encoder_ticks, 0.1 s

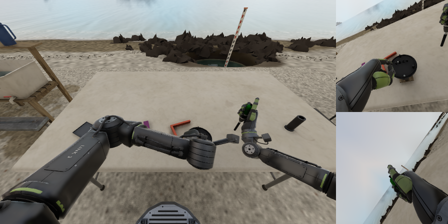R joints 31 65 -66 98 104 61 47, 549 -348 195, 80 54 26, 49 -84 23, 0, tips 65 95 79, 22 45 80, 5 35 68, -11 32 65, -29 47 75. L joints 69 -2 -90 113 31 -107 121, 360 -126 113, 6 -25 -97, -98 -22 0, 0, tips 33 -78 94, 29 -110 122, 6 -41 64, -10 -38 59, -22 -38 55. Torso joints 374. Base. Head 0 45. Camera 104 -3 585, 71 0 -71, 0 -100 0
2399,2785,1295,3166,3231,2737,2586,0,65,95,79,22,45,80,5,35,68,-11,32,65,-29,47,75,2837,2031,1028,3330,2401,828,3426,0,33,-78,94,29,-110,122,6,-41,64,-10,-38,59,-22,-38,55,374,0,0,2048,2048,2560

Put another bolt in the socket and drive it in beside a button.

2397,2782,1294,3160,3227,2737,2588,0,64,95,80,22,46,80,5,35,68,-11,33,64,-29,47,75,2837,2031,1028,3331,2401,828,3426,0,32,-78,95,29,-110,122,6,-41,64,-10,-38,58,-22,-38,55,374,0,0,2048,2049,2560
